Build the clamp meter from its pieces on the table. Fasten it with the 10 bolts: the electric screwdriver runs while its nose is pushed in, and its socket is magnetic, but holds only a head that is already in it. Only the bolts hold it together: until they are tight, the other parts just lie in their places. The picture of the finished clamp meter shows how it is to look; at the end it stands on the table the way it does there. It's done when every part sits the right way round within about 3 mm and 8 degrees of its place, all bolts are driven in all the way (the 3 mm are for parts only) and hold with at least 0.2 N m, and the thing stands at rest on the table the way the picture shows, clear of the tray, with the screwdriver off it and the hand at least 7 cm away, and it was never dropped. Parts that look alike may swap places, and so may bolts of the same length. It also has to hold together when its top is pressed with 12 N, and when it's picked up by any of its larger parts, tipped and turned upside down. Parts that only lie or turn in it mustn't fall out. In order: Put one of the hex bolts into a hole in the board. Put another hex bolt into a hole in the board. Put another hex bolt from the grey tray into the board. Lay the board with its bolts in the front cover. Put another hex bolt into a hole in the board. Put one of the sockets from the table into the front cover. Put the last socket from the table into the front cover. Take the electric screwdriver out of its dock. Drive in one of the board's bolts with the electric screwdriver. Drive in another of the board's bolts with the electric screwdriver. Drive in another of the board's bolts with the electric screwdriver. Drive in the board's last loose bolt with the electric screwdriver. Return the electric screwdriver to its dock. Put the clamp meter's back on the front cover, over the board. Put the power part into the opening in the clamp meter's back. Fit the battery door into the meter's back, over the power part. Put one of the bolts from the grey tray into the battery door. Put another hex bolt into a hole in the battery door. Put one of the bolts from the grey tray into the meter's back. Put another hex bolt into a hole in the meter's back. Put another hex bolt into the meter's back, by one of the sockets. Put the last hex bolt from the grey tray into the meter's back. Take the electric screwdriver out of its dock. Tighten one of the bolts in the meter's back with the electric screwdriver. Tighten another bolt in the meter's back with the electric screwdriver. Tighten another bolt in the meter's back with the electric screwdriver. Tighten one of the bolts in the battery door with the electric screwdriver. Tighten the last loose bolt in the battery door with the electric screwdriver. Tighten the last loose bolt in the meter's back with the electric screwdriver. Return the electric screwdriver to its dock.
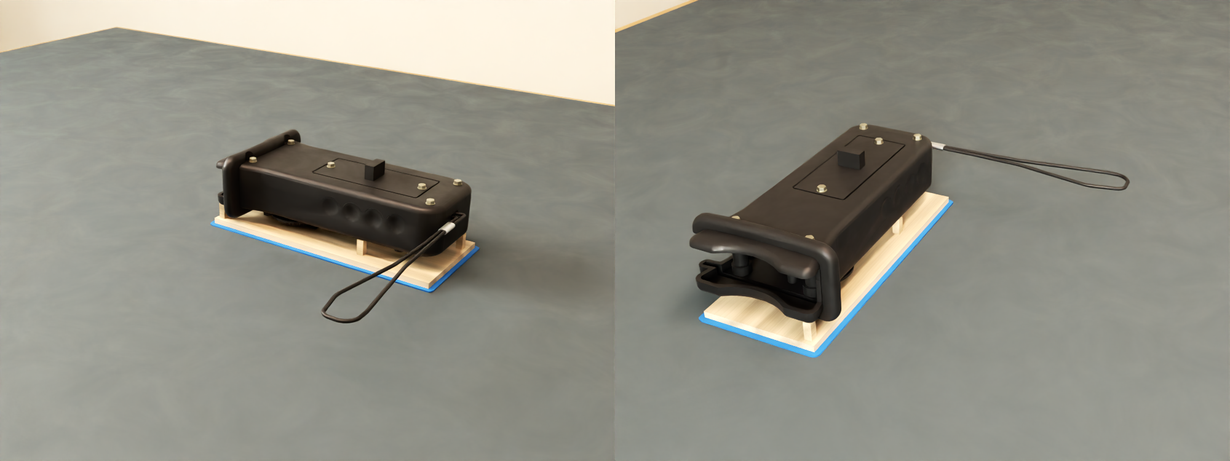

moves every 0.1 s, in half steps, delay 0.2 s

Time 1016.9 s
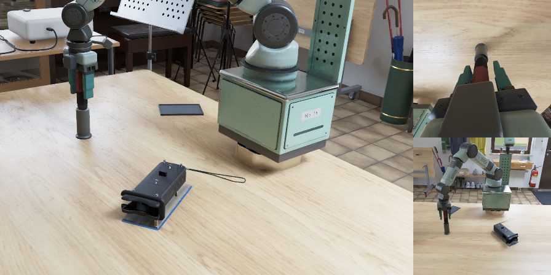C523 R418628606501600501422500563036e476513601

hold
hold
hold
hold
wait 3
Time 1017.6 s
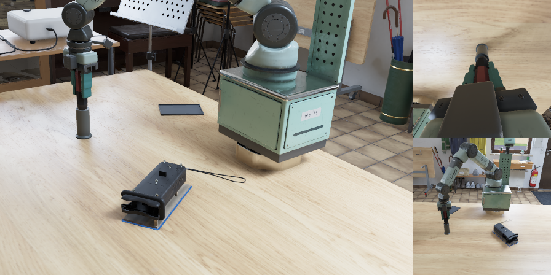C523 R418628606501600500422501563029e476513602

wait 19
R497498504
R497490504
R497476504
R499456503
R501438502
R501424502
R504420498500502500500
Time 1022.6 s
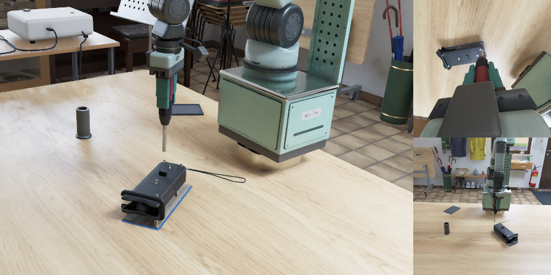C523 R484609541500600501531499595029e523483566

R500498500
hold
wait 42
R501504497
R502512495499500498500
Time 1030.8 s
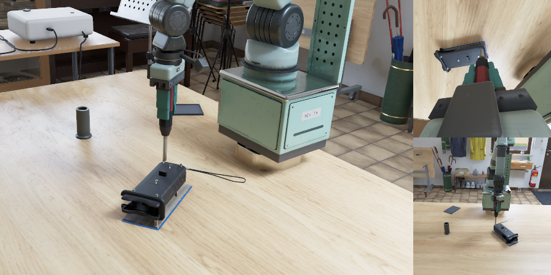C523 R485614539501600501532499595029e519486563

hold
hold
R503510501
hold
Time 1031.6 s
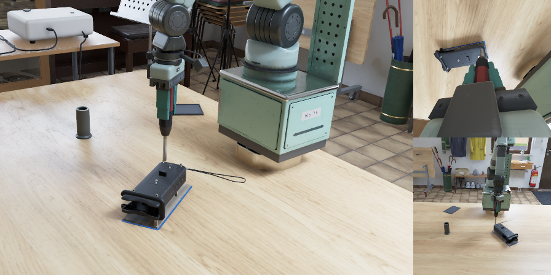C523 R484614539501600500532499595029e519486563

R502510499
hold
R503508501
hold
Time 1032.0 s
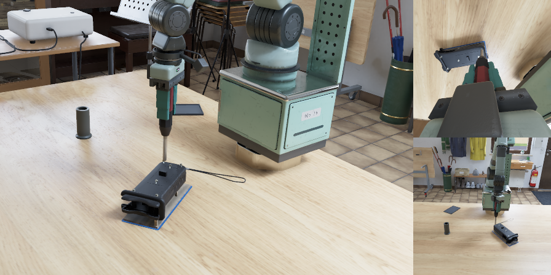C523 R484614539501600501532499595029e519486563

hold
hold
hold
hold
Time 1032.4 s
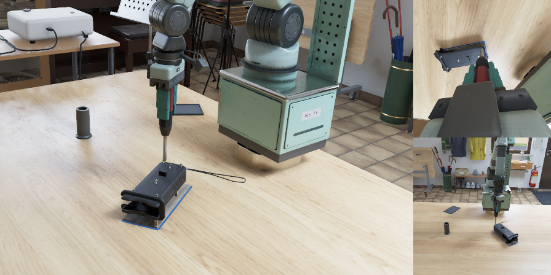C523 R485614539501600500532499595029e519486563

hold
Re501506484
hold
hold
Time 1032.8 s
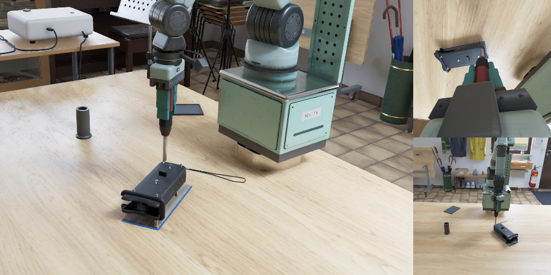C523 R484614539501600500532500595029e520486562

R503504501
R503502501
R500502500
R498504501
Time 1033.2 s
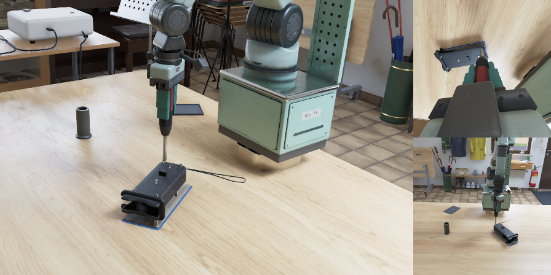C523 R485613539501600500532500595029e521486562

R500506500
R506506499
R504506500
R504504503
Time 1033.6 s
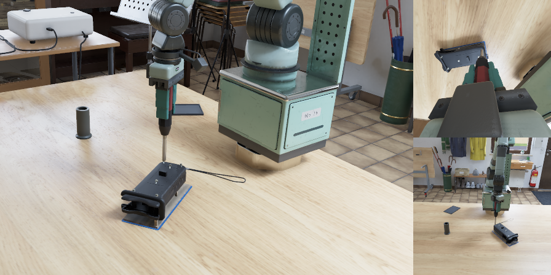C523 R484614539500600501532499595029e521486562

R502504499
R503502496
R505502497
R507504501
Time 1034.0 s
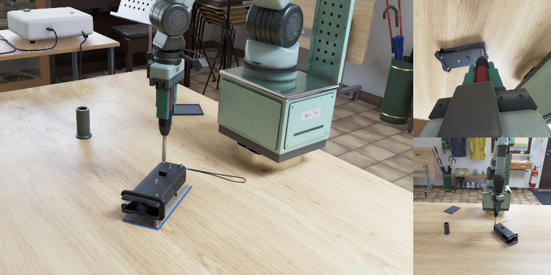C523 R484614539500600501532499595029e521486562

hold
hold
R504502498
hold
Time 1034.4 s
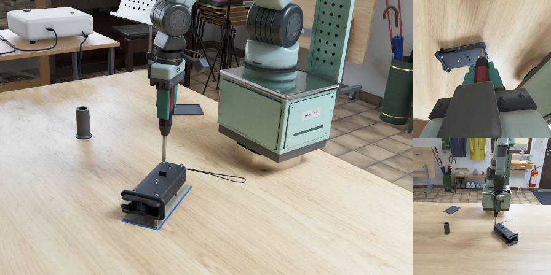C523 R484614540499600500532500595029e521485562

hold
R504504500
hold
hold
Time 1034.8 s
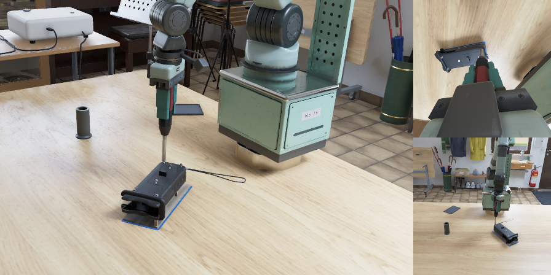C523 R484614539500600501532500595029e521486562

hold
R504506500
R504508500
hold
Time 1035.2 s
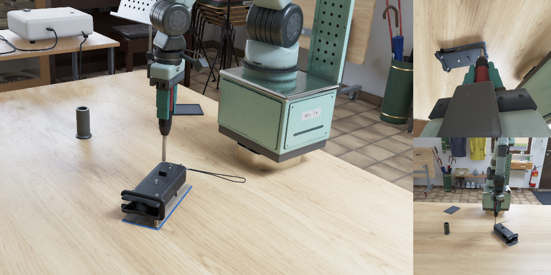C523 R484614539500600501532500595029e521486562

R504506500
R504508498
R502508499
hold
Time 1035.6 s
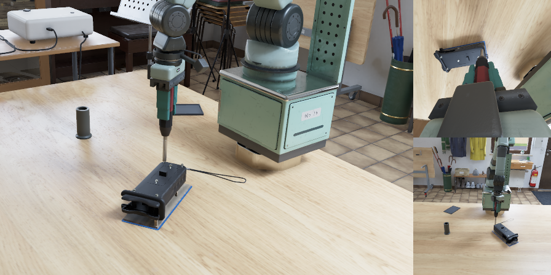C523 R485614539501600500532500595029e520486562

R503508501
hold
R503508501
hold
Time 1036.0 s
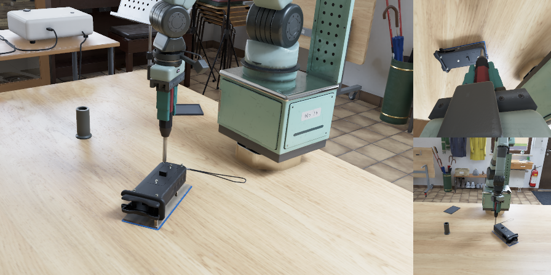C523 R485615539500600500532500595029e520486562

R502508499
R502508499
hold
R503508501
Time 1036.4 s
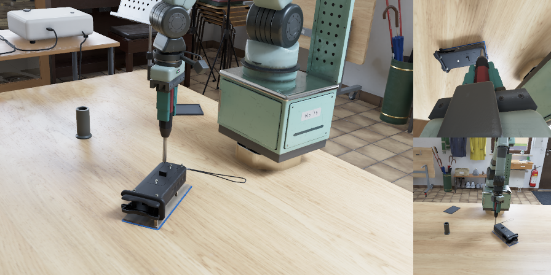C523 R485615539501600501532499595029e520486561

R503510501
hold
hold
hold
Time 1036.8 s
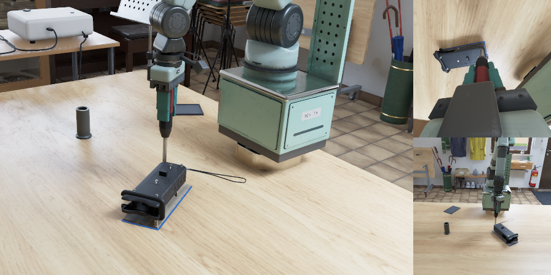C523 R485615539500600500532500595029e520486561

hold
hold
hold
hold
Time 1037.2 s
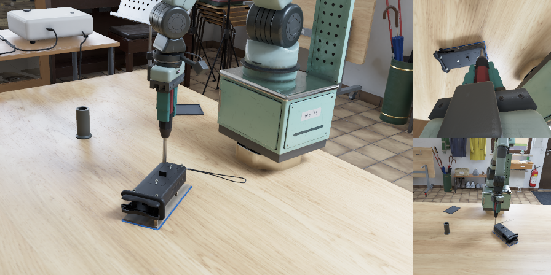C523 R485615539500600500532500595029e520486561

hold
hold
hold
hold
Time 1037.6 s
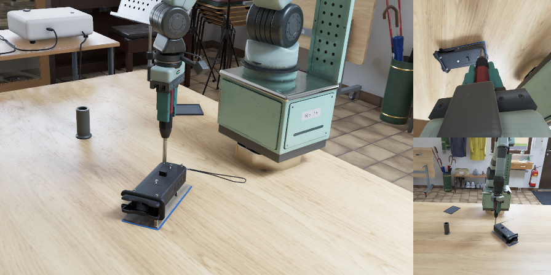C523 R485615539500600500532500595029e520486561

hold
hold
hold
hold
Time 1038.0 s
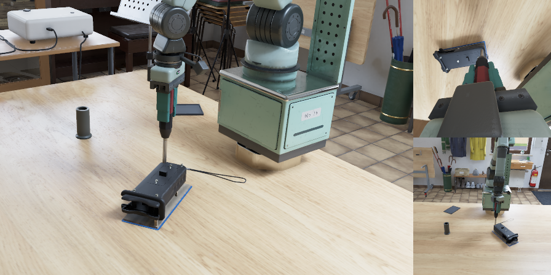C523 R485615539500600500532500595029e520486561

R502508499
hold
R503508501
R503508501
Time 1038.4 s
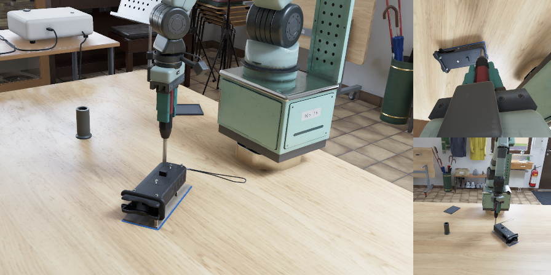C523 R485616539501600501532499595029e520487561

hold
hold
R502508499
hold
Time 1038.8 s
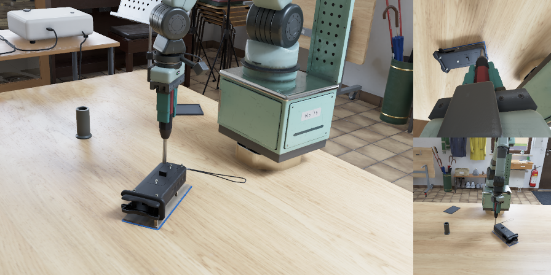C523 R485616539501600500531499595029e519487561

R503510501
hold
hold
hold
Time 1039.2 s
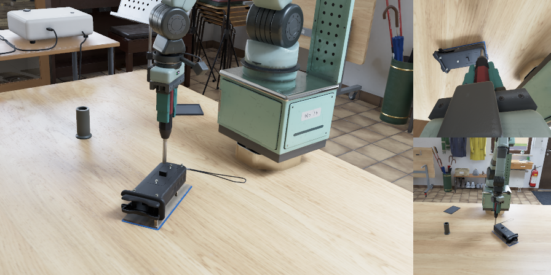C523 R485616539501600500532500595029e519487561

Re498506487
hold
hold
R502502499
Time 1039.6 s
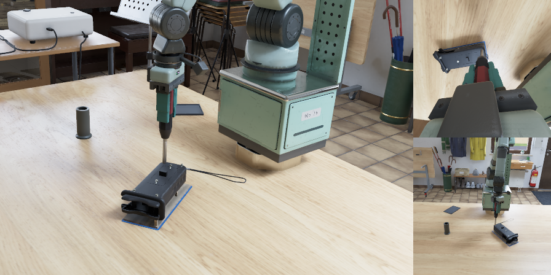C523 R485616539501600500532500595029e520487560

R502490499
R500484500500500500500e504492513
R500488500
hold
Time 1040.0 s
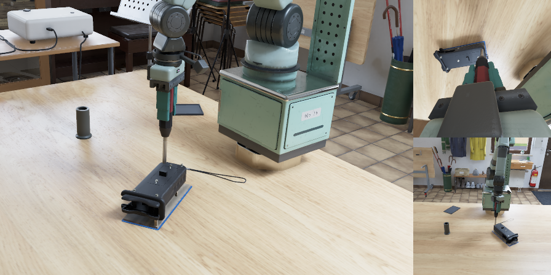C523 R485614539501600500532499595029e521486561

hold
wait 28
R500496500
R500490500
R498486496
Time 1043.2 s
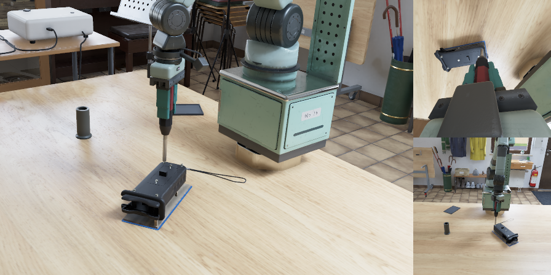C523 R485613539501600500532499595029e521485562

R497486488
R491488478
R482488458
R473490440
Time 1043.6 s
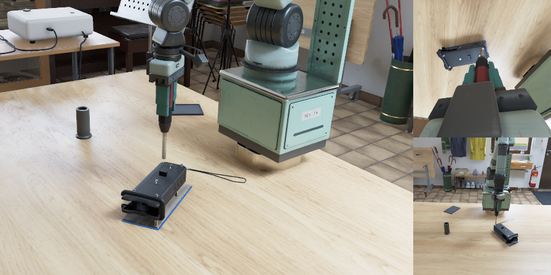C523 R483610536501600500532499595029e523485562

R467492423
R465494413
R465496408
R468498415
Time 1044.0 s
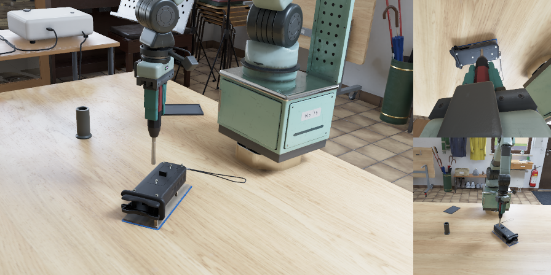C523 R476609519501600501532499595029e520490554

R472496429
R478496442
R484498459
R490500474
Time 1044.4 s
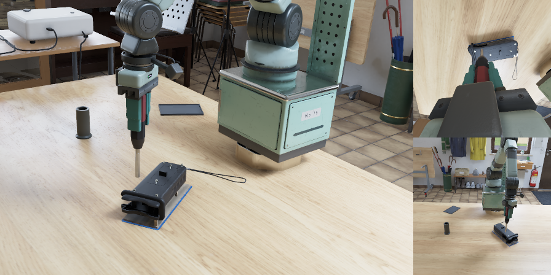C523 R471609505501600501532499595029e517496545

hold
hold
R500498500
hold
